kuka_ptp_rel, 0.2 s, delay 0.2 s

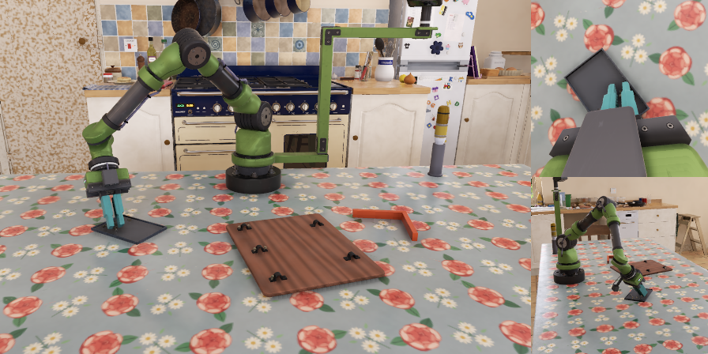R joints 36 48 -37 101 -83 -79 61, 310 -341 24, 54 23 -81, 45 -89 4, 12. Camera 1259 -83 433, -95 9 -31, 9 100 1

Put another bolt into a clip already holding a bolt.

PTP_REL {A1 4.61, A2 1.78, A3 3.43, A4 -1.74, A5 2.54, A6 -4.72, A7 0.17}
